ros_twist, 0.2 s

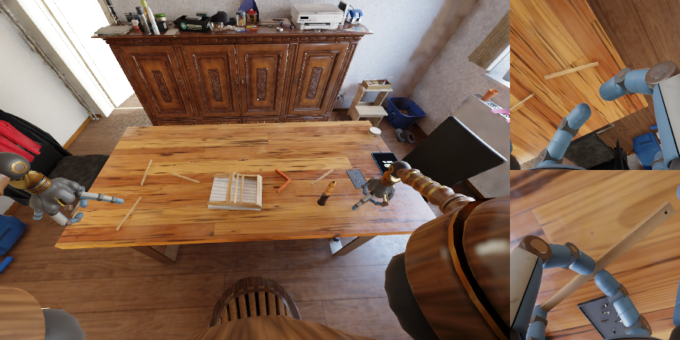R 519 -748 52, 0 -1 -100, 94 33 0, 8, tips 0 -14 162, 121 0 174, 0 13 163, -121 0 174. L 518 625 318, 0 0 -100, -100 -9 0, 22, tips 0 21 163, 146 0 157, 0 -21 163, -146 0 157. Base. Camera 110 -11 987, 61 -9 -79, -14 -99 0

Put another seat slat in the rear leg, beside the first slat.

right_twist: {linear: {x: 0.018, y: 0.052, z: 0.208}, angular: {x: 0.01, y: 0.00, z: -0.15}}
right_gripper: {position: 0.000}
right_thumb: {thumb_x: 0.000, thumb_y: 0.000, thumb_z: 0.000}
right_index: {index_x: 0.000, index_y: 0.000, index_z: 0.000}
right_middle: {middle_x: 0.000, middle_y: 0.000, middle_z: 0.000}
right_ring: {ring_x: 0.000, ring_y: 0.000, ring_z: 0.000}
left_twist: {linear: {x: 0.000, y: 0.000, z: 0.000}, angular: {x: 0.00, y: 0.00, z: 0.00}}
left_gripper: {position: 0.023}
left_thumb: {thumb_x: 0.000, thumb_y: 0.000, thumb_z: 0.000}
left_index: {index_x: 0.000, index_y: 0.000, index_z: 0.000}
left_middle: {middle_x: 0.000, middle_y: 0.000, middle_z: 0.000}
left_ring: {ring_x: 0.000, ring_y: 0.000, ring_z: 0.000}
cmd_vel: {linear: {x: 0.000, y: 0.000}, angular: {z: 0.00}}
